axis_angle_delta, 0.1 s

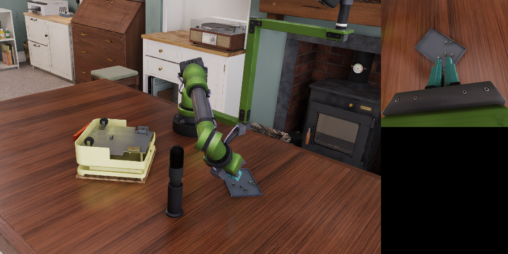R 281 392 833, -69 -5 -72, -8 100 0, 10. Camera 1057 870 1362, -70 -59 -40, -66 75 5

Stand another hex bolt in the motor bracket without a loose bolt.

position: -0.9 -0.1 -0.5
